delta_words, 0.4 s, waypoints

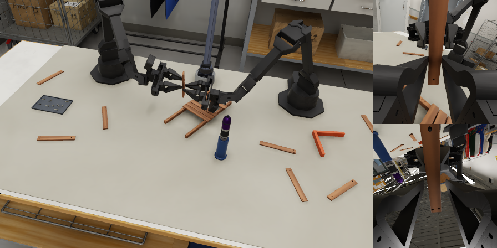R 8 708 989, 98 1 -21, 20 -26 94, 36. L 30 739 992, -98 -1 21, 20 -26 94, 20. Camera 887, 3 69 73, 100 -4 0

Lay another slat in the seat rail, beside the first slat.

R left 14 down 1 tipnear 1 ccw 1 tipleft 1 L right 5 down 1 away 2 tipnear 1 cw 1 tipright 2 close 4
